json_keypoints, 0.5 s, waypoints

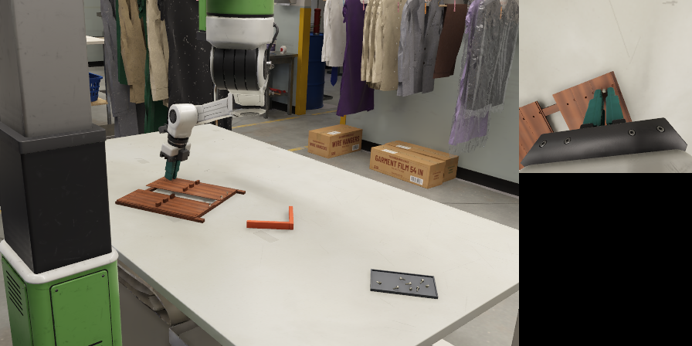R 523 621 27, -6 25 -97, 97 25 0, 10. Base. Camera -409 -952 644, 61 72 -32, 77 -64 3
{"arm": {"points": [530.5, 590.4, 142.8, 508.1, 617.0, 26.9, 537.3, 624.5, 26.9]}, "base": [0.0, 0.0, 0.000]}

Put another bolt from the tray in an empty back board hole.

{"arm": {"points": [526.7, 559.5, 172.8, 507.5, 587.0, 56.6, 537.3, 590.7, 56.5]}, "base": [0.2, 0.0, 0.000]}
